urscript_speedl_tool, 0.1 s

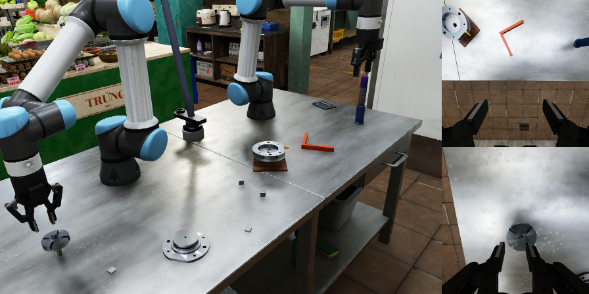R -485 547 748, 0 100 1, 71 -1 71, 36. L 499 332 1282, 0 100 0, 71 0 71, 85. Camera 673, -2 43 90, 100 4 0

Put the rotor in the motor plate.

speedl(in_tool([-0.014, 0.029, 0.050, 0.00, 0.00, 0.52]), a=5) # right
rq_move(147) # right
speedl(in_tool([0.000, 0.000, 0.000, 0.00, 0.00, 0.00]), a=5) # left
rq_move(0) # left
